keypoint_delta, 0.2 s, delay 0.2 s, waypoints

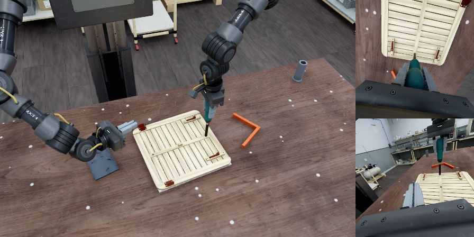R -158 853 741, 71 18 68, 69 0 -72, 2. L 124 835 795, -1 100 0, -36 -1 93, 34. Base. Camera 1007, 1 74 67, 100 -1 0

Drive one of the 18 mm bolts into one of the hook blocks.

R500498501495503502502503496 L499496501513501467489501531 B500500500
